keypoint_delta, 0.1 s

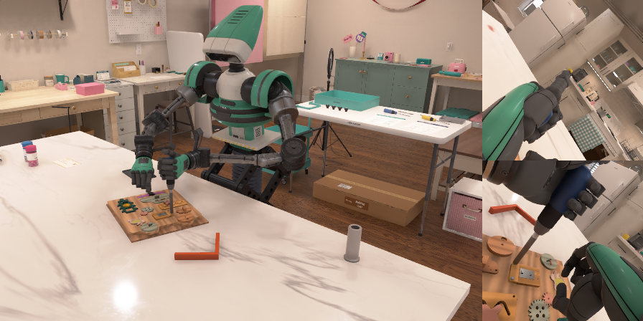R -318 623 1380, 6 94 -34, 14 -35 -93, 3, tips 18 34 106, 18 60 108, 7 44 74, -10 40 66, -22 39 60. L -294 488 1341, -97 -7 -23, -23 4 97, 0, tips 66 -95 79, 22 -37 74, 5 -36 74, -11 -30 67, -28 -39 71. Base. Camera 713, 1 34 94, 100 -2 0

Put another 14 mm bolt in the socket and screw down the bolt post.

R500500500500501505501498496t500500500m500500500r500500500l500500500 L500502501500500499500500499t499500500i500498495m500498493r500498495l500500497
